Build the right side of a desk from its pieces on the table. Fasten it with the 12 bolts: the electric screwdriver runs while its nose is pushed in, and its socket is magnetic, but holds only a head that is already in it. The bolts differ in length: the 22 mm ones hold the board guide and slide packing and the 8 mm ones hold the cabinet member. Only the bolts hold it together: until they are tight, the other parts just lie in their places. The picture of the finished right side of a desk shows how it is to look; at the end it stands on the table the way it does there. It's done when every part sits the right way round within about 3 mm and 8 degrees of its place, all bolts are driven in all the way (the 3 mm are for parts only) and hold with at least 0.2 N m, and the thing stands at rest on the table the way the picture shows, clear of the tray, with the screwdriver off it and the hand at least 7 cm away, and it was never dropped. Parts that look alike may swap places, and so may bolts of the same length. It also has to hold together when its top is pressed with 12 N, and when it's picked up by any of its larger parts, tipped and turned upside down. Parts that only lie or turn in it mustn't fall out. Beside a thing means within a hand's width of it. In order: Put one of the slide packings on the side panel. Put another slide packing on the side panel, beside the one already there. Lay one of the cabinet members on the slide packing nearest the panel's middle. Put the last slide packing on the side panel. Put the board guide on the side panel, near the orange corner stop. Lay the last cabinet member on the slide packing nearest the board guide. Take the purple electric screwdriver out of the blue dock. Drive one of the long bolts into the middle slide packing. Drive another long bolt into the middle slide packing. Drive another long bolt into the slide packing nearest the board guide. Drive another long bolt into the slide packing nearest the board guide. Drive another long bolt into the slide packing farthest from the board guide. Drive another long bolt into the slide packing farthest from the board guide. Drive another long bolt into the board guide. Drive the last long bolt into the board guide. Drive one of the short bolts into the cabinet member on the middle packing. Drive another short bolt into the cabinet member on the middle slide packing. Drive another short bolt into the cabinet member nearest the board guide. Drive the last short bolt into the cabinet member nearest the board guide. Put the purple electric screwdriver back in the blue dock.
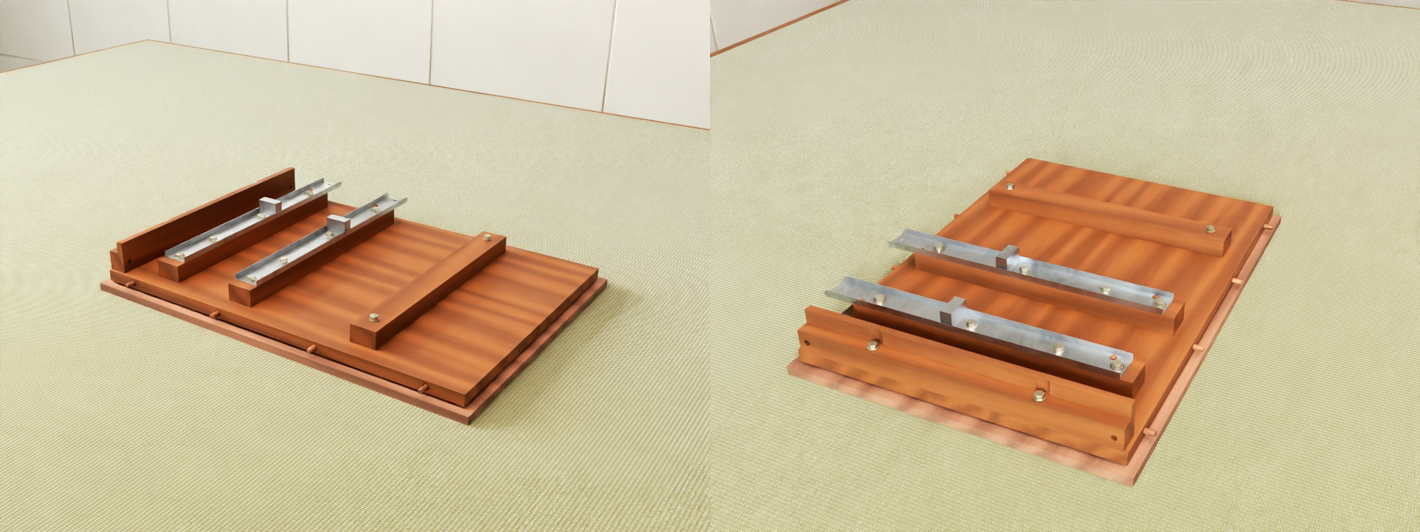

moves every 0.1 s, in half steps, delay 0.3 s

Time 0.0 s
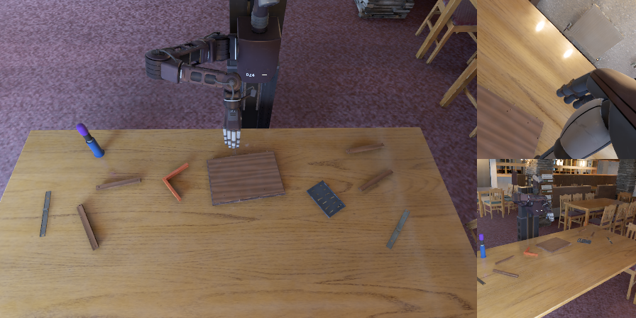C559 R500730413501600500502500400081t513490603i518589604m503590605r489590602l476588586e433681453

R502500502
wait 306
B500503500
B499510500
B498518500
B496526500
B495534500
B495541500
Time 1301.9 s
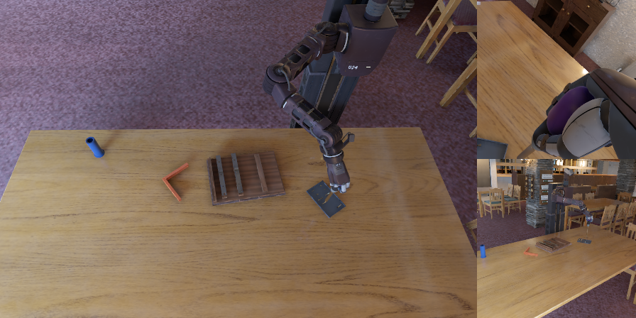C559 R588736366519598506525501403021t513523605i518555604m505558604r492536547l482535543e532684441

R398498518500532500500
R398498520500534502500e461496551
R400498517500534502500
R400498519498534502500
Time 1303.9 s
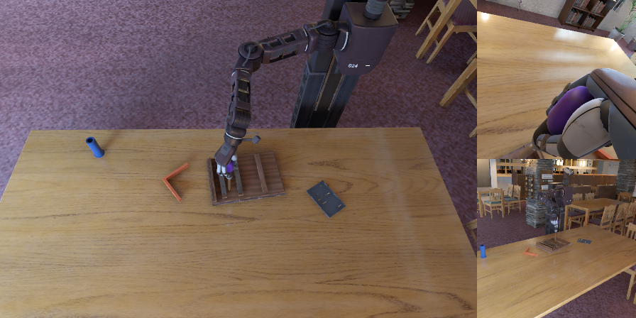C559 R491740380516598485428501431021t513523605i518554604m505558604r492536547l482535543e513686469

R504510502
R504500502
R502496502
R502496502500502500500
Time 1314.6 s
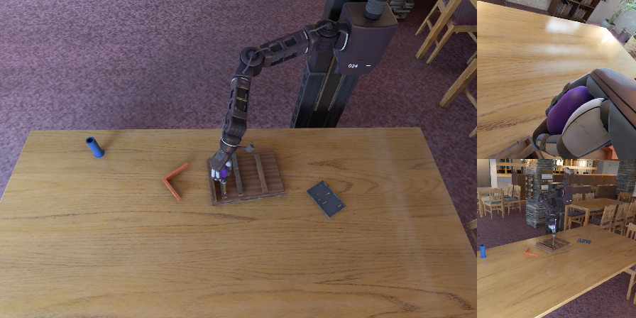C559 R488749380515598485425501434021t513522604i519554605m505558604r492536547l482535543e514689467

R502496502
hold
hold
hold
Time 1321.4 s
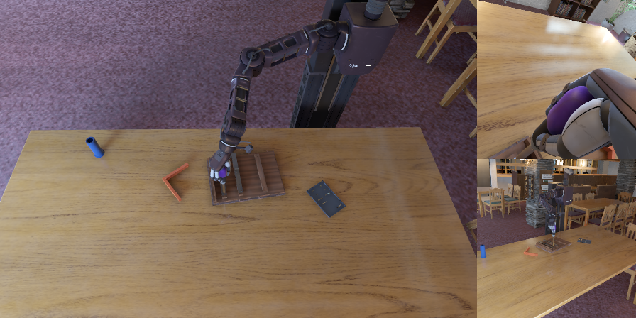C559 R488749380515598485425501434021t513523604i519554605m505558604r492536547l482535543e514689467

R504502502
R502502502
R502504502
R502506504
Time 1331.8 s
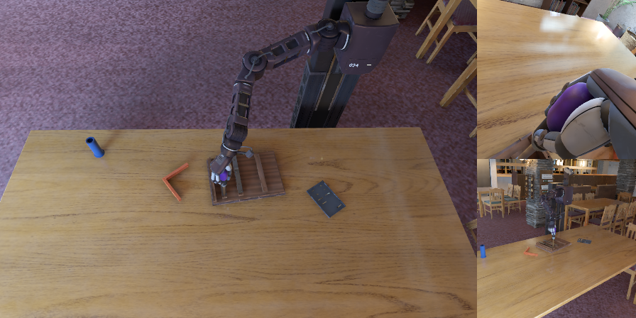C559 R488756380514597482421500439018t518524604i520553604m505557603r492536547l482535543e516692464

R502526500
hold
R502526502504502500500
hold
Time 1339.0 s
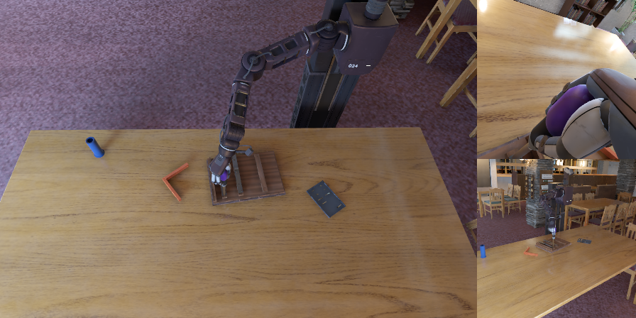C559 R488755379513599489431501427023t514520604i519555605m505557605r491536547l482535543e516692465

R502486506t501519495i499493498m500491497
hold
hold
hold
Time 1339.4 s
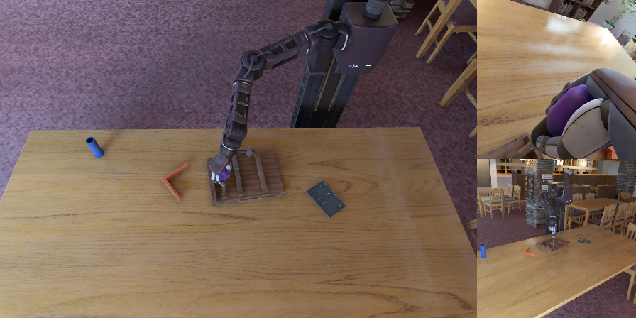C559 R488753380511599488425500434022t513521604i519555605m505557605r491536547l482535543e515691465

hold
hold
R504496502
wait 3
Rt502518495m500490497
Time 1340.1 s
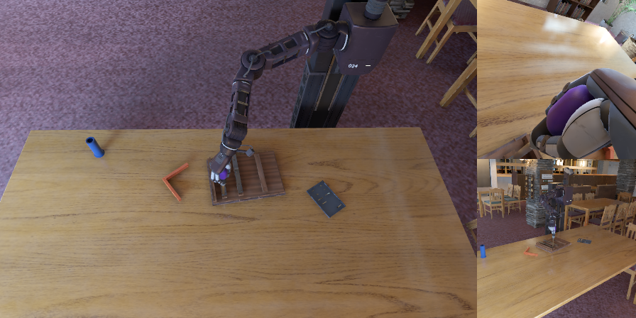C559 R488753379511599487425500434022t513521604i519555605m505558605r491536547l482535543e515691465

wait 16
Ri499494498
hold
Rm500490496
hold
Rt502519494
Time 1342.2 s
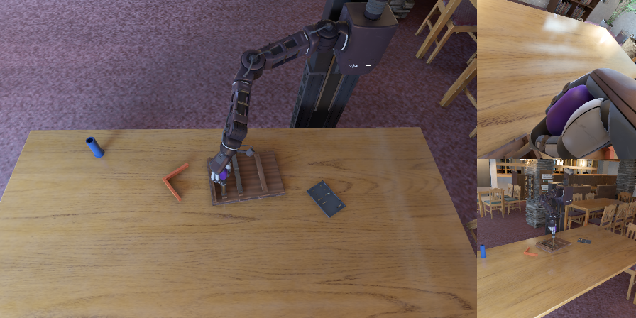C559 R488753379511599487425500434022t513521605i519555605m505557605r491536547l482535543e515691465

hold
hold
hold
hold
hold
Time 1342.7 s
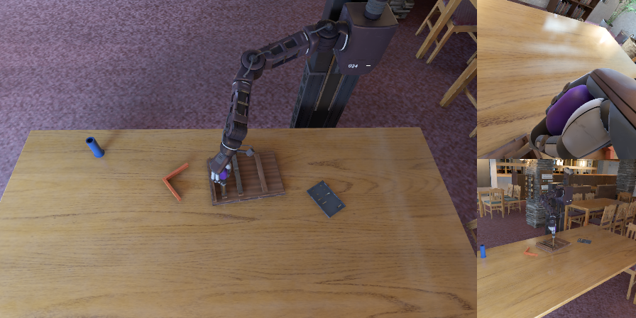C559 R488753379511599487425500434022t513521605i519555605m506557605r491536547l482535543e515691465

Rm499490496
hold
hold
hold
hold
hold
hold
Ri500494499
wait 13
R502492502
R502482502
R504470502
R504460502
R502460502
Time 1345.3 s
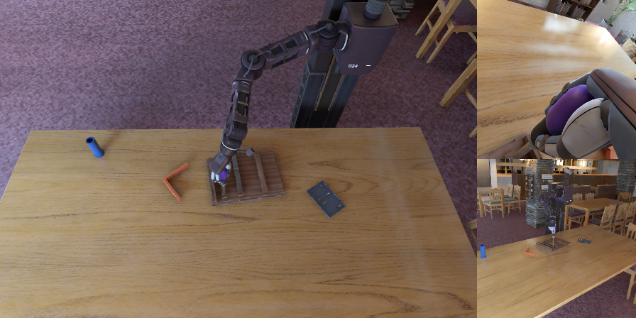C559 R488752379511599488425500434022t514521605i520554605m505557605r491536547l482535543e515690465

R502464502
R502474502
hold
hold
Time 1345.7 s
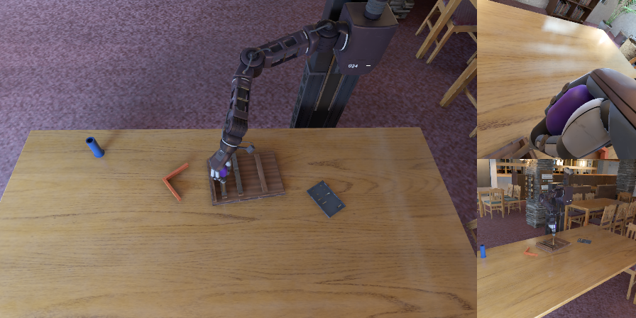C559 R488746379511599487425500434022t514521605i520554605m505557605r491536547l482535543e514688467

R504496502
hold
hold
B499501502
R502496502 B496506511
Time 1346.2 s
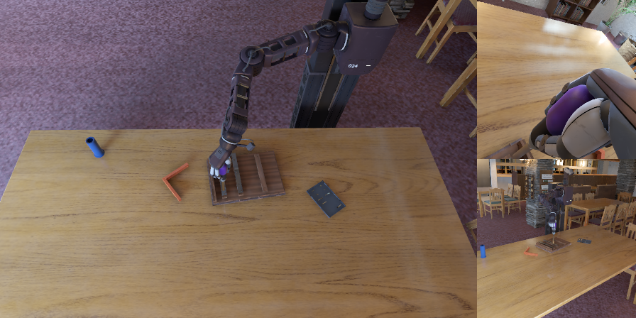C559 R488744379511599487425500434022t514521605i520554605m505557605r491536547l482535543e514688467

Ri498494498 B492515525
B487523540
B482530552
B478536563
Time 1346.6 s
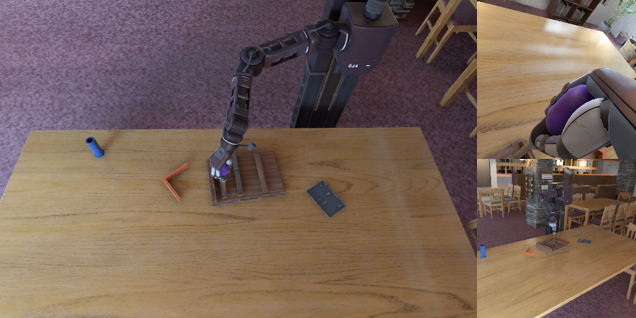C559 R491744377512599488426500432022t514521605i520554605m505557605r491536547l482535543e519688465

Rt501518495 B475540570
Ri500494498 B473542575
B473542574
B474541572
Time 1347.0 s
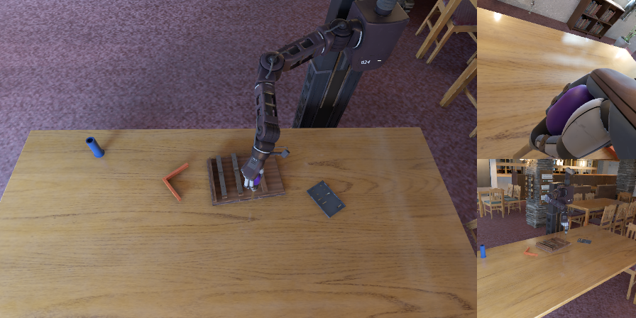C559 R529744367513599490438500421022t514521605i519555605m505557605r491536547l482535543e543688457

B477537566
B480532558
B484526546
B489519533
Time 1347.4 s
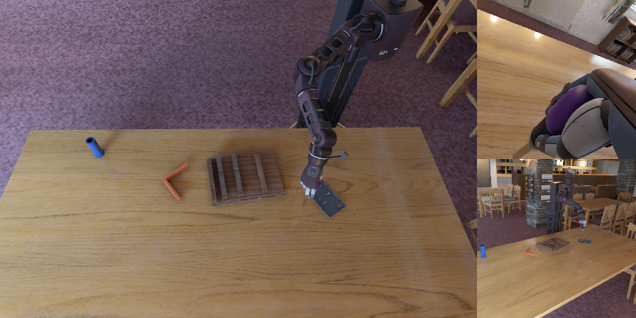C559 R580743362515599493456500410022t513521605i519554605m505557605r491536547l482535543e574688453

B494511519
hold
hold
hold
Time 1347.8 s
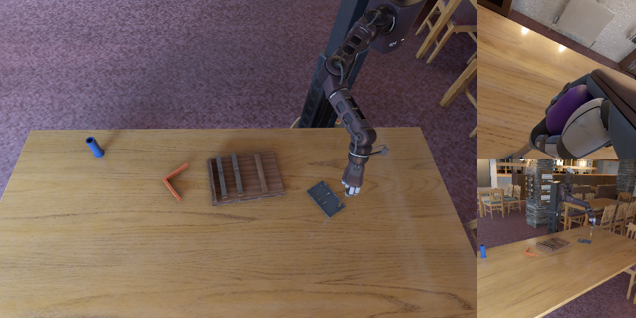C559 R609743365516599495468500405022t513521605i519554605m505557605r491536547l482535543e589688453

hold
hold
hold
hold
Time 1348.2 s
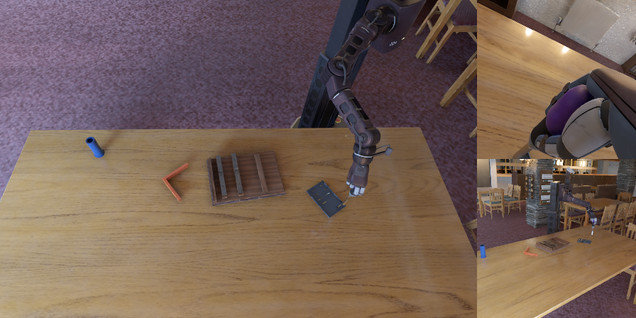C559 R610744364516599495468500405022t513521605i519554605m505557605r491536547l482535543e589688453

hold
hold
hold
hold
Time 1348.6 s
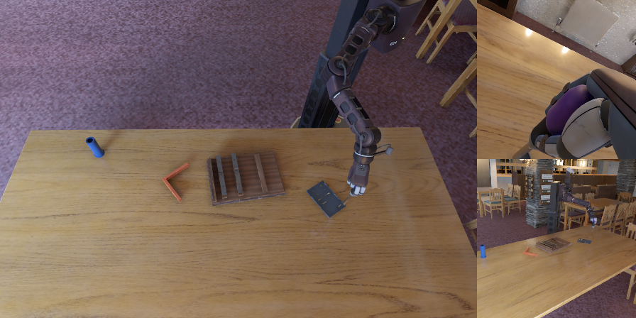C559 R610744364516599495468500405022t513521605i519554605m505557605r491536547l482535543e589688453

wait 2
R500496504
R500496508500504500500
R496498514500510500500
R494498524500518500500
R491500536500526500500
R487502546500532498500
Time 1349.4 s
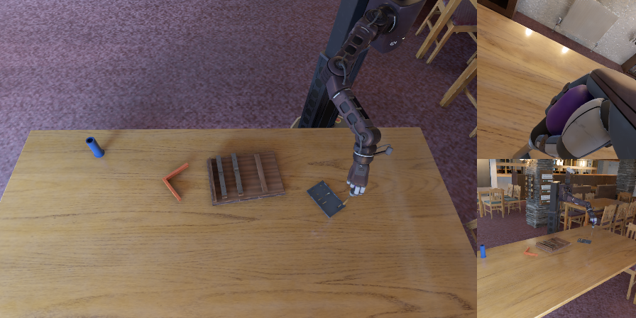C559 R610744365516599495467500406022t513521605i519554605m505557605r491536547l482535543e588688454

R483502552498536498500
R483504554498538498500
R485506552500538500500
R487516544502534500500
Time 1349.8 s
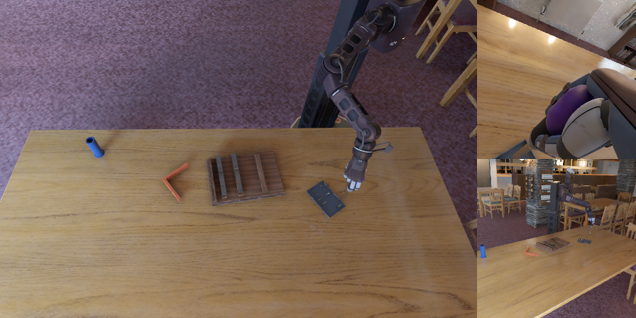C559 R607744372516598491450500413022t513521605i519554605m505557605r491536547l482535543e583687458

R489528536502528498500
R490542526500518498500
R496544518500512500500
R502534510
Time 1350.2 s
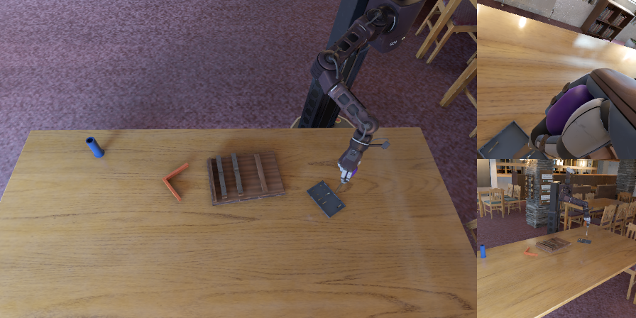C559 R604747380514598487431500428022t513521605i519554605m505557605r491536547l482535543e580687461

R504522504
R502510502
hold
hold
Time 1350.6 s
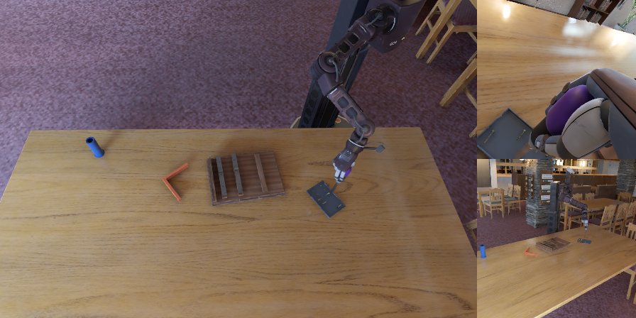C559 R603755383513598486426501433022t513521605i519554605m505557605r491536547l482535543e581689460

hold
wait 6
Rt500518495
hold
hold
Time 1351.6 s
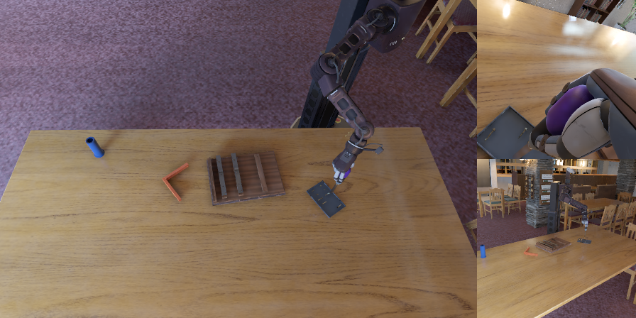C559 R603756383513598487426501433022t513521605i519554605m505557605r491536547l482535543e581689460

hold
hold
Rt501518495
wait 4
Rt502518495
hold
hold
hold
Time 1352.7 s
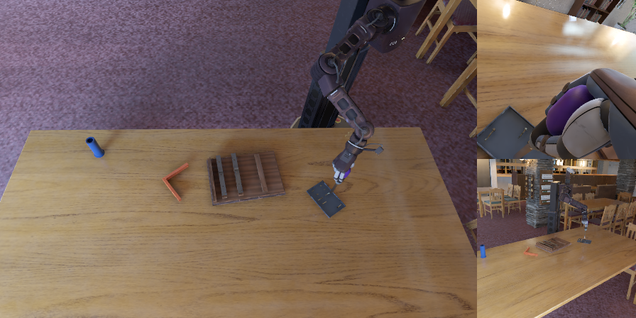C559 R603756383513598487426501433022t513521605i519554605m505557605r491536547l482535543e581689460

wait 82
R500498504
R500500504
R500504506
R500506506
R500506508
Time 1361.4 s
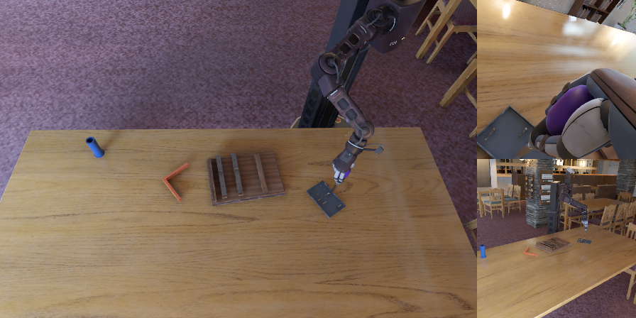C559 R603756383513598487426501433022t513521605i519554605m505557605r491536547l482535543e581689460

R498506508
R498504506
R500504504
R502502502
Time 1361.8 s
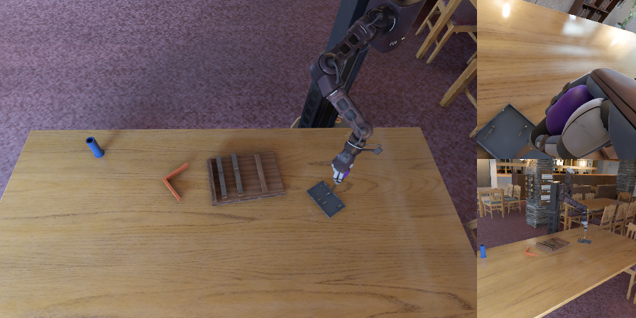C559 R603758384513598487426501433022t513521605i519554605m505557605r491536547l482535543e581690460

R502502502
R502502502
hold
R500500502
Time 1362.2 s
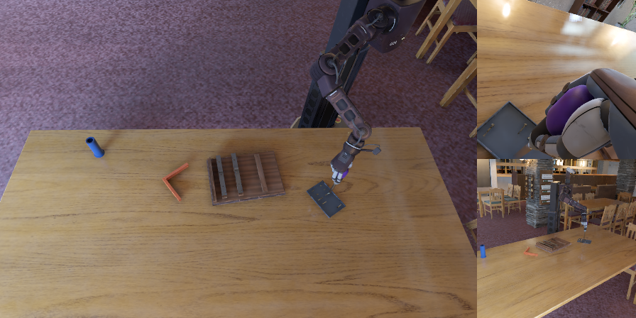C559 R603759384513598487426501433022t513521605i519554605m505557605r491536547l482535543e581690460

R500500502
hold
R502500504
R502500504
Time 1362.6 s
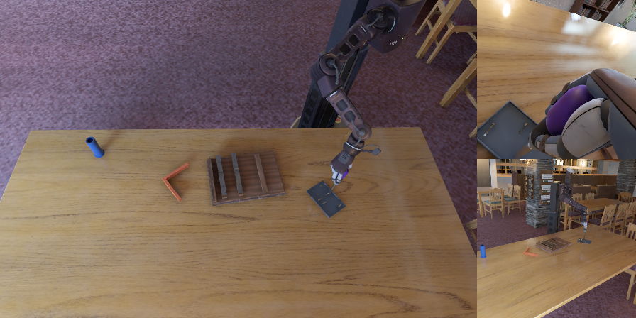C559 R602760384513598487426501433022t513521605i519554605m505557605r491536547l482535543e581690460

R502502502
hold
R502496502
hold
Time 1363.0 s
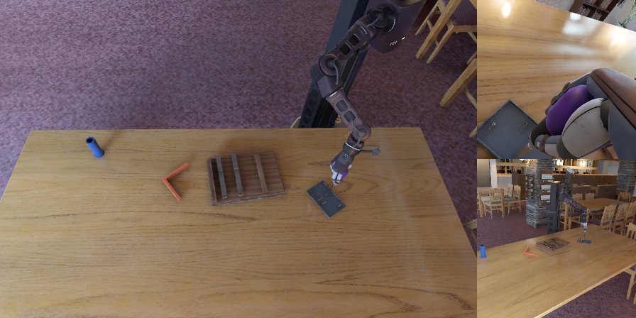C559 R602761385513598487426501433022t513521605i519554605m505557605r491536547l482535543e582690460

hold
hold
hold
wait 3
Rt501518494
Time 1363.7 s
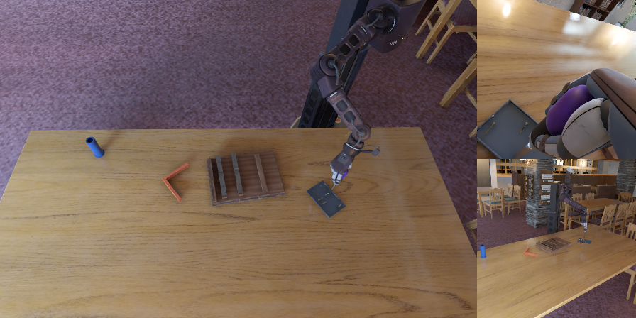C559 R603761384513598487426501433022t513521604i519554605m505557605r491536547l482535543e582690460

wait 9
R502498496
R506498488
R508498480
R510496478
R510496478
R510498478500498500500
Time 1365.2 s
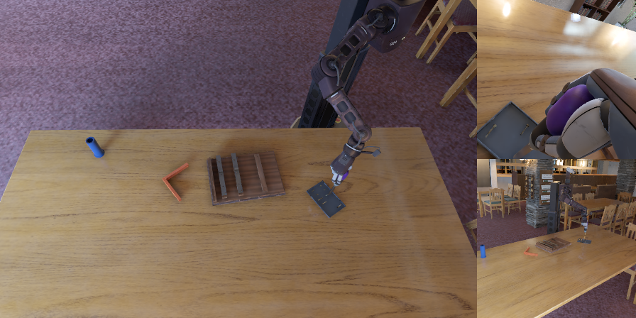C559 R603761382513598487426501433022t513521604i519554605m505557605r491536547l482535543e583691458

R508498478500492500500
R504498480498486500500
R500498480498480500500
R500498478500478500500
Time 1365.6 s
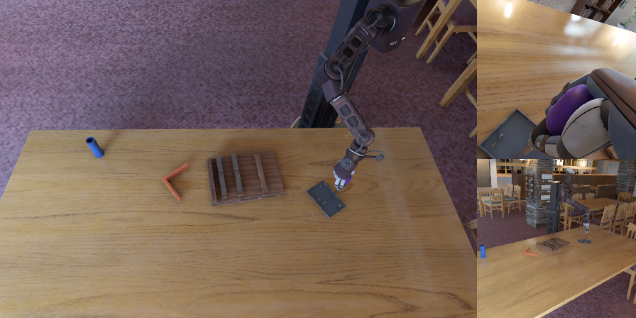C559 R605761377514598487427501431022t513521604i519554605m505557605r491536547l482535543e587692456

R500498478500478500500
R500496478498478500500i499495499
R500496478498478500500
R500498478498478500500
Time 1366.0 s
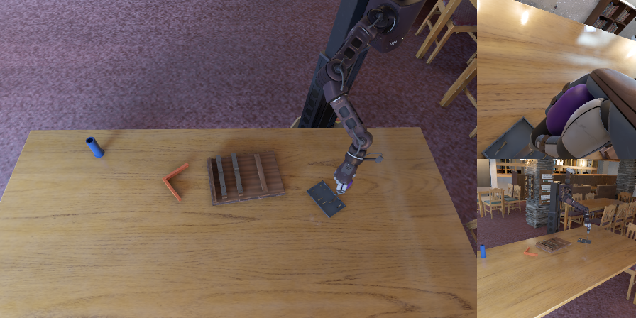C559 R605761372515598490439501421022t513521604i519554605m505557605r491536547l482535543e588693455

R502498480498478500500
R502496476500478500500
R500496476500478500500t500518495
R500498478498478500500
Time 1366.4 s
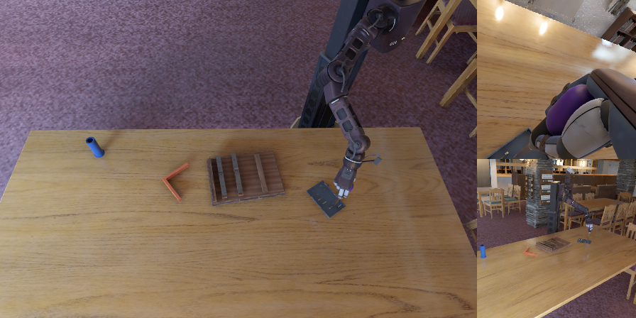C559 R605761368517598491450501413022t513521604i519554605m505557605r491536547l482535543e589693454

R500498480498480500500
R502498480500480502500
R498498480500486502500
R490498484
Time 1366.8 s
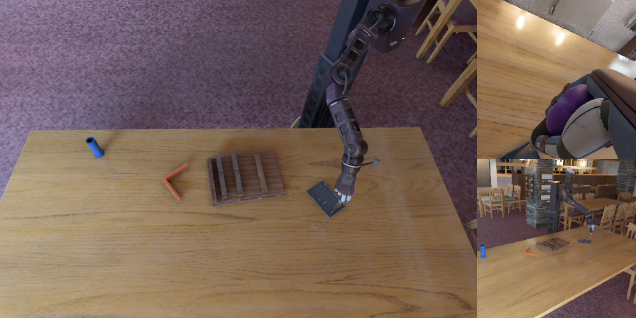C559 R605761364518598494463501407022t513521604i519554605m505557605r491536547l482535543e593695452

R486498494498498500500
R492498500
hold
Rt501519494
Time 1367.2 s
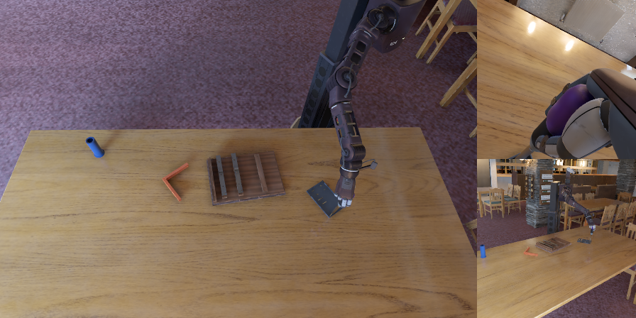C559 R603761360518598496469501405022t513521605i519554605m505557605r491536547l482535543e597697450

hold
hold
hold
hold
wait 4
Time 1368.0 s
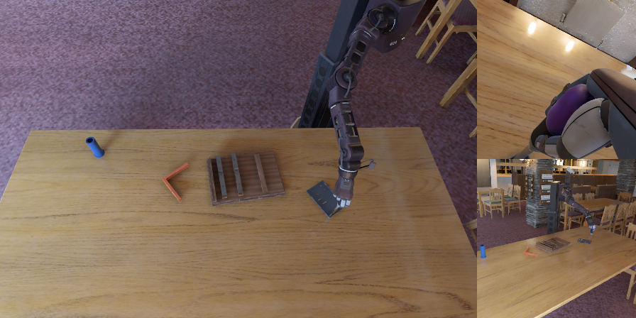C559 R603761360518598495470501405022t514521604i519554605m505557605r491536547l482535543e597697450

hold
hold
Rt500519494
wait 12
Rt499519494
hold
hold
hold
hold
hold
hold
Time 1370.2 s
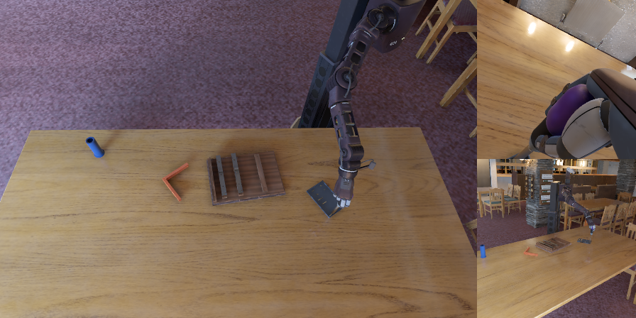C559 R603761360518598495470501405022t513521604i519554605m505557605r491536547l482535543e597697450

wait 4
R502498502
R502498500
R504498498
R504498496
R504498496
R504498496t499519495
R504498498
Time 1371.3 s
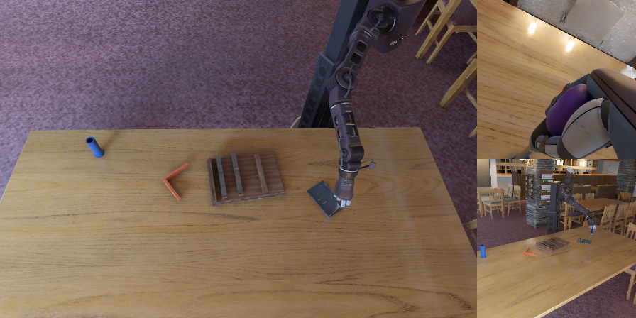C559 R603761360518598495470501405022t513521604i519554605m505557605r491536547l482535543e598697449

hold
hold
Rt500519494
hold
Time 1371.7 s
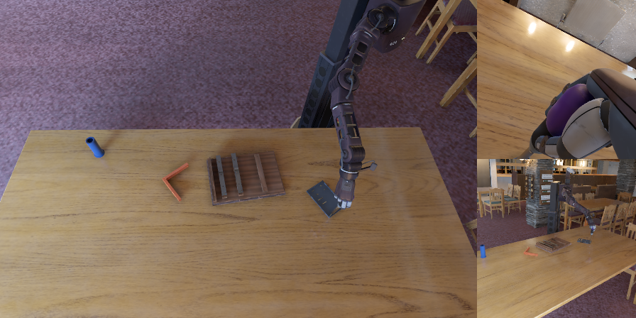C559 R603761359518598496470501405022t513520605i519553605m505556605r491536547l482535543e599698449

hold
hold
hold
hold
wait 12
